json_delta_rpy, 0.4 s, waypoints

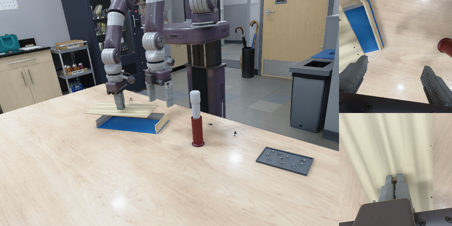R 481 41 94, -2 -3 -100, -89 -46 3, 7. L 432 270 151, 0 0 -100, 0 100 0, 94. Base. Camera 1014 999 487, -60 -70 -39, -73 68 -10

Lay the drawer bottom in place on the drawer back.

{"right": {"position": {"x": 1.5, "y": 36.9, "z": -14.7}, "rotation": {"roll": 1.0, "pitch": -1.0, "yaw": -2.2}, "grip": 0.00}, "left": {"position": {"x": 0.1, "y": -0.3, "z": 0.0}, "rotation": {"roll": 0.1, "pitch": -0.1, "yaw": 0.0}}}
